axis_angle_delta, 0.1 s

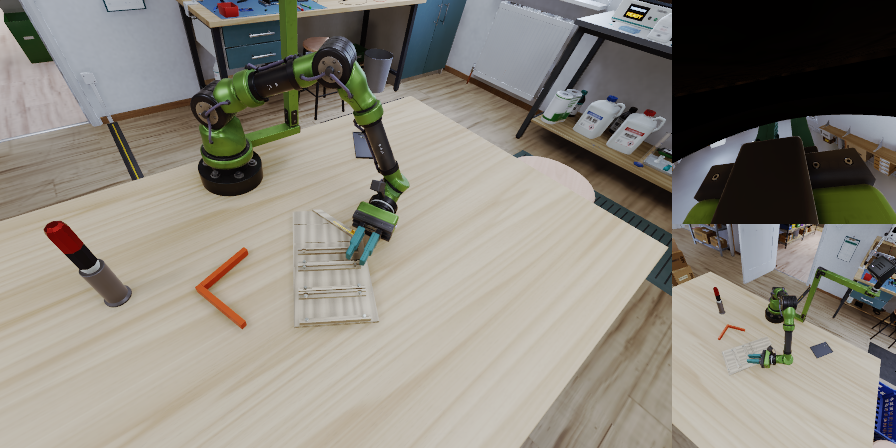R 439 100 48, 43 -87 -23, 90 45 0, 22. Camera 703 -203 584, -50 44 -74, 59 80 8

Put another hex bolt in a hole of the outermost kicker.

position: -0.1 0.0 0.3
